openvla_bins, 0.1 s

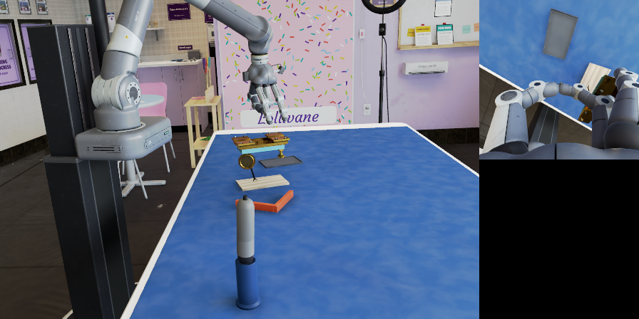R 77 -170 1583, 5 92 38, 47 31 -83, 0, tips 0 -12 158, 30 106 171, 0 8 160, -30 105 170. Base. Camera 504, -6 -96 -28

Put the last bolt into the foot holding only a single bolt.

133 129 115 134 107 123 0 128 128 128 128 128 128 128 128 128 128 128 128 128 128 128
